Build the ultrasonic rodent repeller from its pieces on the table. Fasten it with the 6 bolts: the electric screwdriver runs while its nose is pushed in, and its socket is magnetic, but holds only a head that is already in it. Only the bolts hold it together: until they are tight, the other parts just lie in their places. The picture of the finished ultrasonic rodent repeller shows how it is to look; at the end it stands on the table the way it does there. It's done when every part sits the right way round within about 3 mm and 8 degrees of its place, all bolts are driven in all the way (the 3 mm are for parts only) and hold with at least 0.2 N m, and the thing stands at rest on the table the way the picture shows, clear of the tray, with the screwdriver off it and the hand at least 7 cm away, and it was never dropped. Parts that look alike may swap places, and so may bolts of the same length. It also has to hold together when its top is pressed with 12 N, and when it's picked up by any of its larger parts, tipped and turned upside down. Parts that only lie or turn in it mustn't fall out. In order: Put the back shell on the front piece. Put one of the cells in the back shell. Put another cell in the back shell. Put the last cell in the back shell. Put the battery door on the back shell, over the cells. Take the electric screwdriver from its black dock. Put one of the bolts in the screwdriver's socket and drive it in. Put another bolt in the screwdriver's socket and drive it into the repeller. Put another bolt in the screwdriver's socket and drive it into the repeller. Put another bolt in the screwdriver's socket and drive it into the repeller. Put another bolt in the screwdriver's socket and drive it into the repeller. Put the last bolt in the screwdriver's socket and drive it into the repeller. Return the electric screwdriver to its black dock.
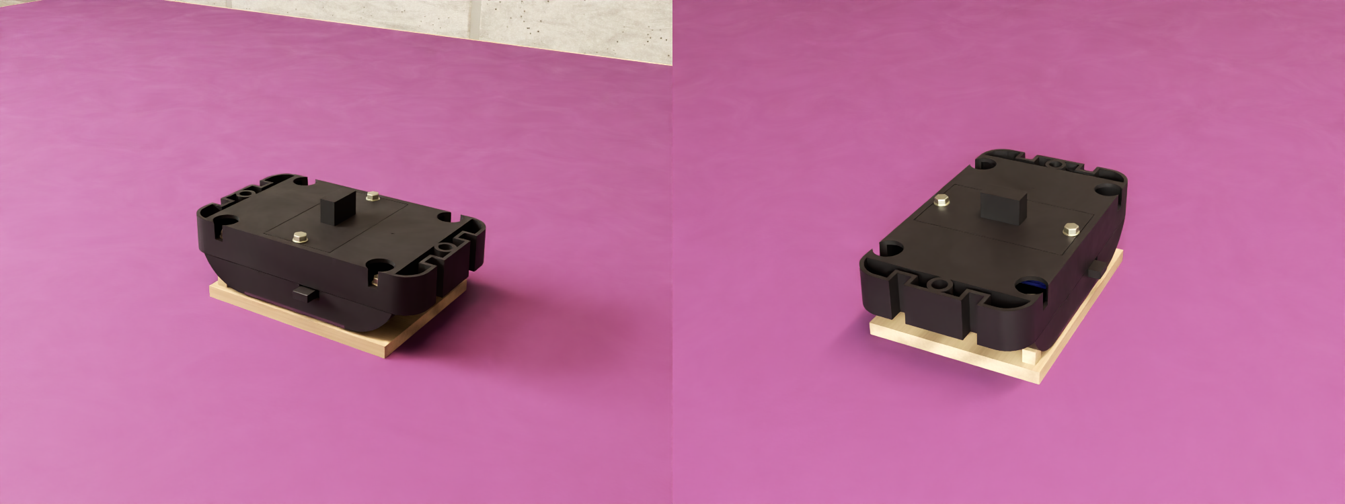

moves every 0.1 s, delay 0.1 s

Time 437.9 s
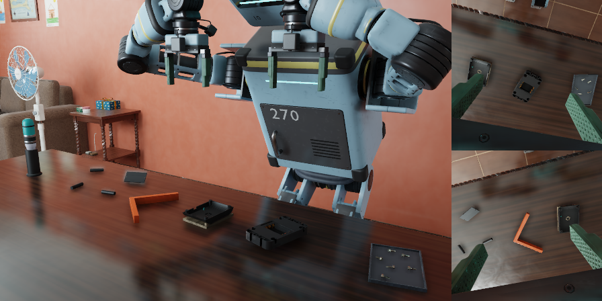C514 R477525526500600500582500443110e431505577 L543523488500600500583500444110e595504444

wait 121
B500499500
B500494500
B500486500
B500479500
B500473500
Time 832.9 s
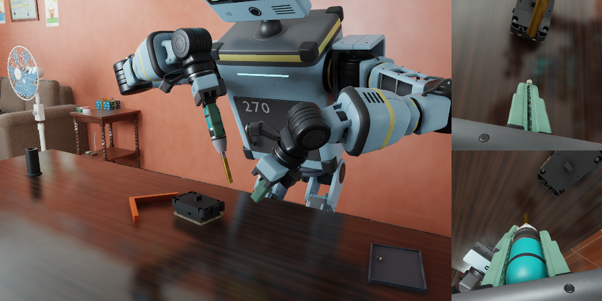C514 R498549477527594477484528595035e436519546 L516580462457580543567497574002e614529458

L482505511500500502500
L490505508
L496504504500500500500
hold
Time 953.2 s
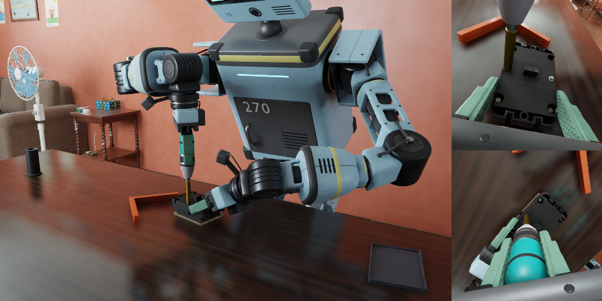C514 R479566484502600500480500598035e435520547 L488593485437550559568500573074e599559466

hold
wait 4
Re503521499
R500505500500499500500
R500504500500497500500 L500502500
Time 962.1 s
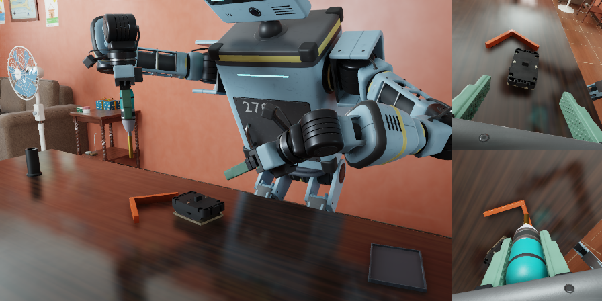C514 R436543512503600501477500597035e412507583 L511564464437550559568500573092e617543462

R456498529500501501500 L501498499
R456500529
R456498529
R457498529 L500500500
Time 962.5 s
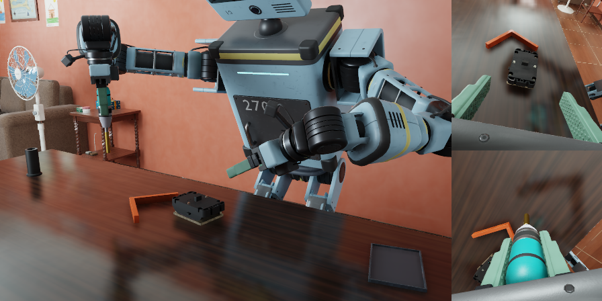C514 R418543525502600501478500597035e408508598 L512563463437550559568500573092e617542462

R458499529500501500500
R457500529
R457500529
R458499528
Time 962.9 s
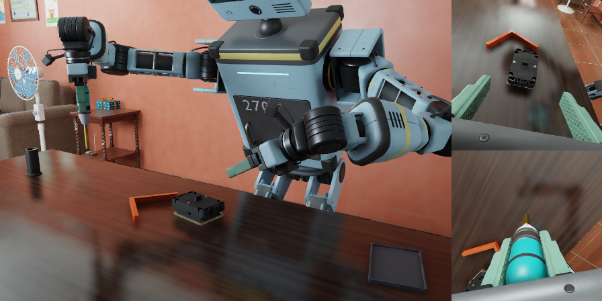C514 R399543538502600501479500598035e407510611 L512563463437550559568500573092e617542462

R456499529
R456500528500501500500
R456500529
R456500529
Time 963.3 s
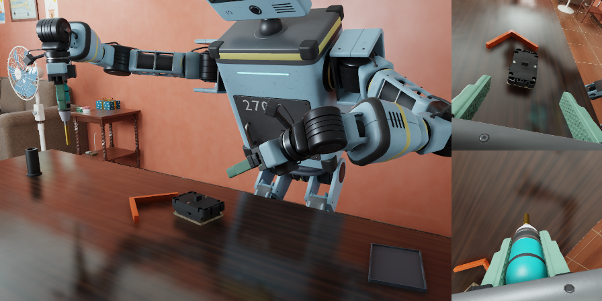C514 R381543550503600501479500598035e408511618 L512563463437550559568500573092e617542462

R454500529
R455499528
R456498528500501501500
R457498528
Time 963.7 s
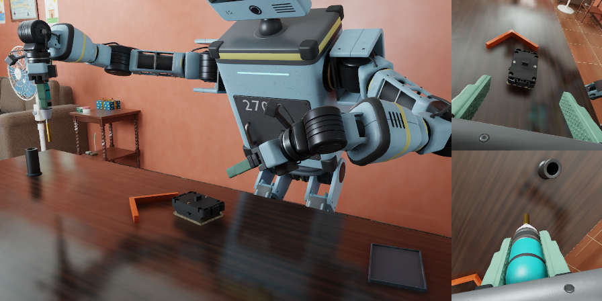C514 R361544563503600501479500598035e408511619 L512563463437550559568500573092e617542462

R459500526
R468507520
R479515512
R489523505
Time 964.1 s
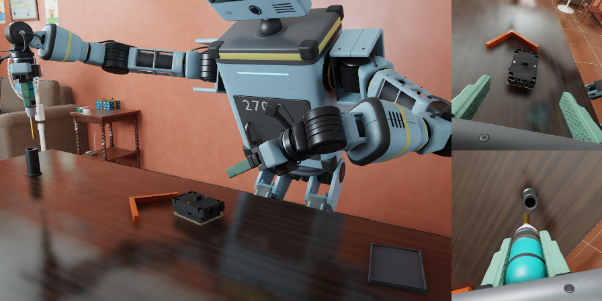C514 R345545575503600500480501598035e407509613 L512563463437550559568500573092e617542462

R496528501
R499531500
R500531500
R500531500
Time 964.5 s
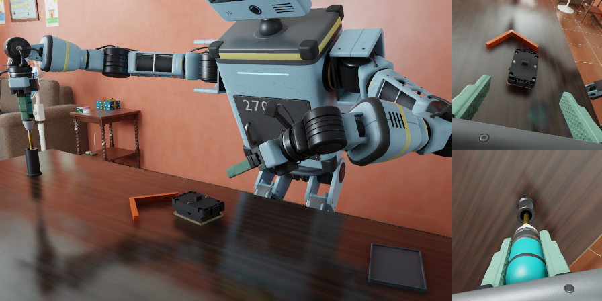C514 R342557576502600501480500598035e407513613 L512563463437550559568500573092e617542462

R500530499e500509504
R501525499
R501518499
R500511499
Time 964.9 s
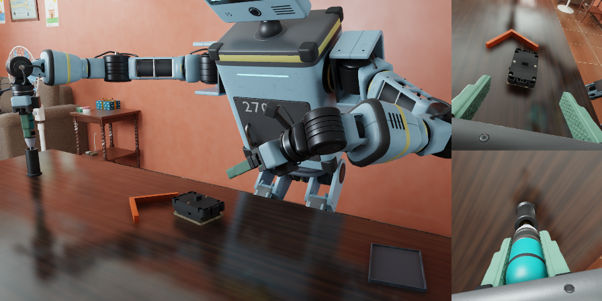C514 R342570576502600501480500598035e407518615 L512564463437550559568500573092e617543462

R500508500
hold
hold
hold
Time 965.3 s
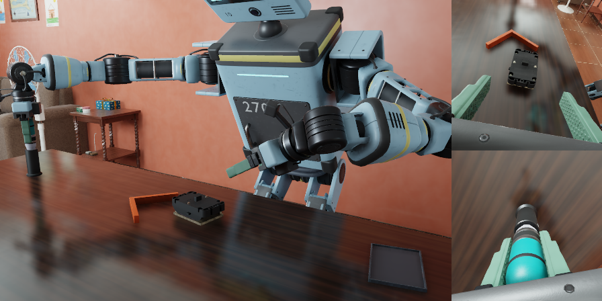C514 R341574576502600500480500598035e407519615 L512563463437550559568500573092e617542462

hold
hold
R501501500500500499525
hold
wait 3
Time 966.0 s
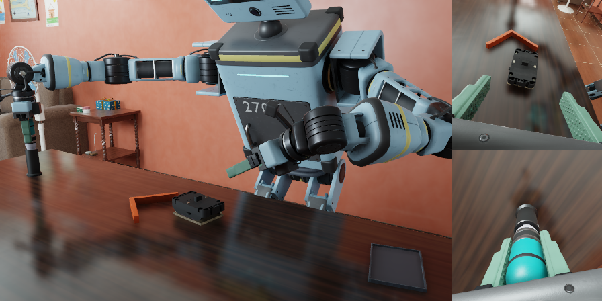C514 R341574576502600500480500598035e407519614 L512563463437550559568500573092e617542462

hold
hold
R500494500
R500485500
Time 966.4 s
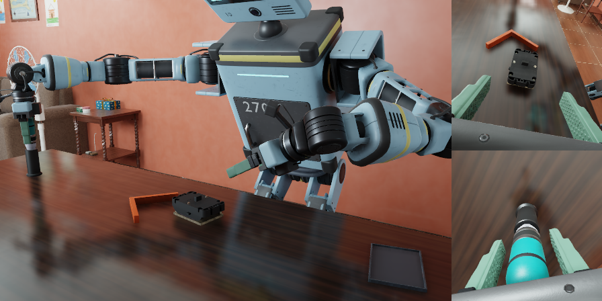C514 R342574576503600500480500598060e407519614 L512563463437550559568500573092e617542462

R501475501
R501467501
R500463501
R499463500
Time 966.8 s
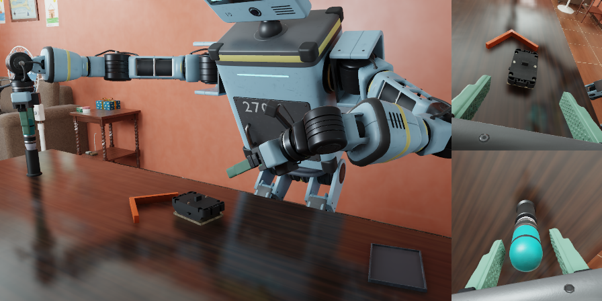C514 R342564576503600500480500598060e407516614 L512563463437550559568500573092e617542462

R499468500
R500476500
R500484500
R500490500
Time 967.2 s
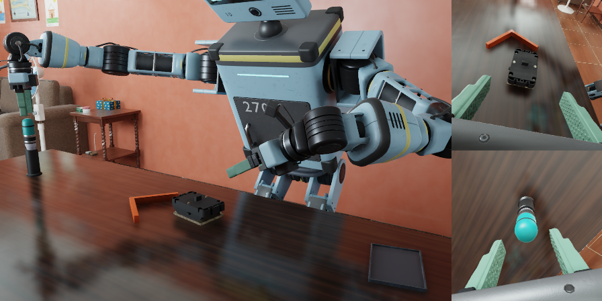C514 R342551576503600500480500598060e407510611 L512563463437550559568500573092e617542462

R500495499
R500498500
hold
hold
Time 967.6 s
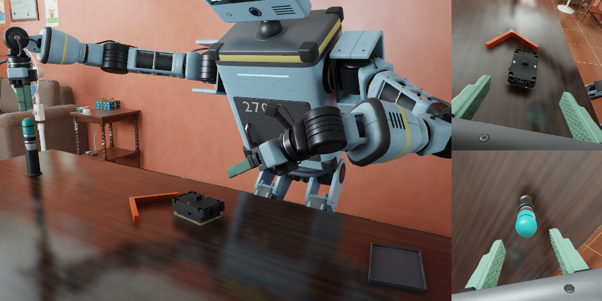C514 R342548576503600500480500598060e407509610 L512563463437550559568500573092e617542462

hold
hold
hold
hold
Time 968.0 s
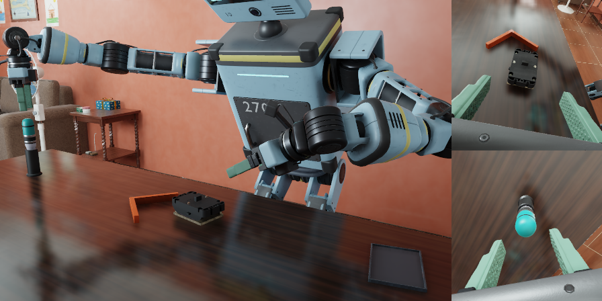C514 R342548576503600500480500598060e407509610 L512563463437550559568500573092e617542462

hold
hold
hold
hold
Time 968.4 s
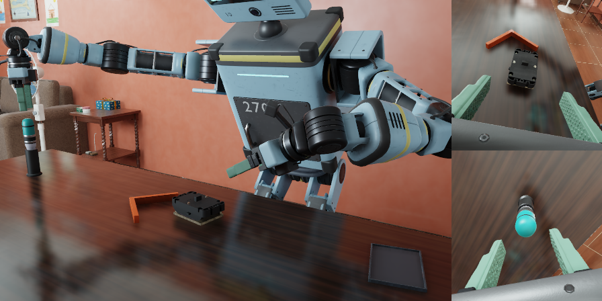C514 R342548576503600500480500598060e407509610 L512563463437550559568500573092e617542462

done
